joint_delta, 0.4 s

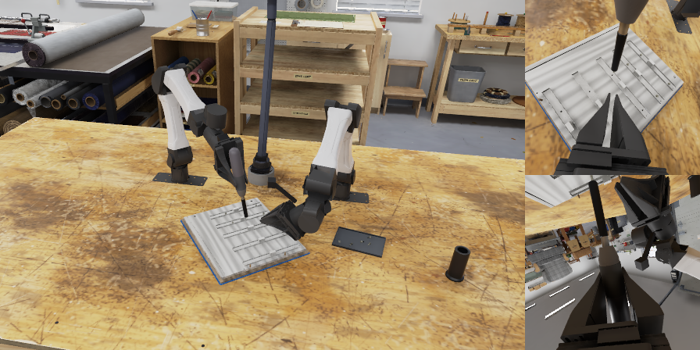R joints 45 -13 132 -16 97 10, 373 1 200, 76 61 -22, -60 79 14, 31. L joints 12 23 106 50 43 93, 374 72 84, -14 -72 -68, -98 18 1, 9. Camera 1373 222 798, -86 -14 -49, -17 99 2

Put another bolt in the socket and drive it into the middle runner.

R483573400644436422496 L500500500500500500499
